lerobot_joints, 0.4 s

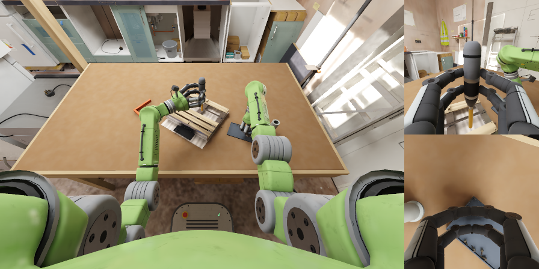R joints 5 14 66 12 47 -142 -61, 520 -272 788, -32 -12 -94, -35 94 0, 0, tips 18 -6 130, 18 5 129, -18 7 131, -18 -7 131. L joints 2 -13 52 70 97 -69 42, 621 5 1003, 57 -82 1, -82 -57 0, 23, tips 18 20 145, 18 -19 145, -18 -19 146, -18 20 146. Torso joints 621. Base. Head 0 58. Camera 103 -1 1453, 53 0 -85, 0 -100 0
{"right_j1.pos": 4.7, "right_j2.pos": 14.2, "right_j3.pos": 65.8, "right_j4.pos": 12.2, "right_j5.pos": 46.6, "right_j6.pos": -142.3, "right_j7.pos": -61.1, "right_grip.pos": 0, "right_thumb_x.pos": 18.4, "right_thumb_y.pos": -5.9, "right_thumb_z.pos": 129.5, "right_index_x.pos": 18.4, "right_index_y.pos": 5.0, "right_index_z.pos": 129.5, "right_middle_x.pos": -18.4, "right_middle_y.pos": 6.9, "right_middle_z.pos": 130.6, "right_ring_x.pos": -18.4, "right_ring_y.pos": -6.8, "right_ring_z.pos": 130.6, "left_j1.pos": 1.8, "left_j2.pos": -13.2, "left_j3.pos": 52.4, "left_j4.pos": 70.2, "left_j5.pos": 96.8, "left_j6.pos": -68.8, "left_j7.pos": 41.5, "left_grip.pos": 18, "left_thumb_x.pos": 18.4, "left_thumb_y.pos": 19.6, "left_thumb_z.pos": 145.3, "left_index_x.pos": 18.4, "left_index_y.pos": -18.9, "left_index_z.pos": 145.5, "left_middle_x.pos": -18.4, "left_middle_y.pos": -18.9, "left_middle_z.pos": 145.6, "left_ring_x.pos": -18.4, "left_ring_y.pos": 19.7, "left_ring_z.pos": 145.7, "t1.pos": 621.1, "forward.pos": 0.0, "left.pos": 0.0, "turn_left.pos": 0.0, "pan.pos": 0.0, "tilt.pos": 57.9}

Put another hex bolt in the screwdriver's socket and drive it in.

{"right_j1.pos": 1.6, "right_j2.pos": 19.1, "right_j3.pos": 59.1, "right_j4.pos": 13.6, "right_j5.pos": 47.8, "right_j6.pos": -142.6, "right_j7.pos": -57.7, "right_grip.pos": 0, "right_thumb_x.pos": 18.4, "right_thumb_y.pos": 0.1, "right_thumb_z.pos": 125.6, "right_index_x.pos": 18.4, "right_index_y.pos": -4.9, "right_index_z.pos": 123.4, "right_middle_x.pos": -18.4, "right_middle_y.pos": -5.0, "right_middle_z.pos": 123.2, "right_ring_x.pos": -18.4, "right_ring_y.pos": 5.1, "right_ring_z.pos": 123.3, "left_j1.pos": 1.8, "left_j2.pos": -14.3, "left_j3.pos": 54.7, "left_j4.pos": 68.7, "left_j5.pos": 96.9, "left_j6.pos": -68.8, "left_j7.pos": 41.3, "left_grip.pos": 6, "left_thumb_x.pos": 18.4, "left_thumb_y.pos": -9.4, "left_thumb_z.pos": 131.2, "left_index_x.pos": 18.4, "left_index_y.pos": 24.0, "left_index_z.pos": 118.5, "left_middle_x.pos": -18.4, "left_middle_y.pos": 23.9, "left_middle_z.pos": 119.1, "left_ring_x.pos": -18.4, "left_ring_y.pos": -23.4, "left_ring_z.pos": 120.6, "t1.pos": 618.9, "forward.pos": 0.0, "left.pos": 0.0, "turn_left.pos": 0.0, "pan.pos": 0.0, "tilt.pos": 57.9}
